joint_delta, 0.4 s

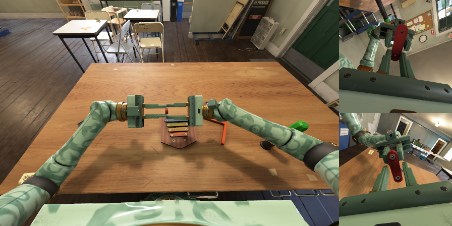R joints 48 44 -61 110 152 -39 -114, 423 -4 216, 0 100 0, 80 0 60, 32. L joints 26 30 -28 116 126 -63 -81, 408 17 236, 0 -100 0, 80 0 60, 20. Torso joints 286. Base. Camera 161 -1 553, 60 -1 -80, -1 -100 0

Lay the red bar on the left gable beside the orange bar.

R502502498502498501503491 L500500500500500500500497
